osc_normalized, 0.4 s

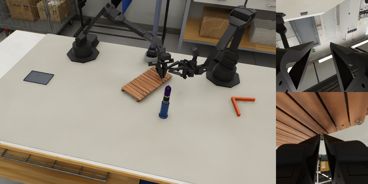R 218 101 42, 52 29 -80, -49 87 0, 6. L 333 134 196, 34 -94 1, 91 33 26, 36. Camera 1261 138 887, -72 -12 -69, -21 98 4

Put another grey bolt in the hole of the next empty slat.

[-0.002, -0.002, -0.019, 0.000, 0.000, 0.000, 0.96, 0.000, 0.000, 0.000, 0.000, 0.000, 0.000, -0.08]
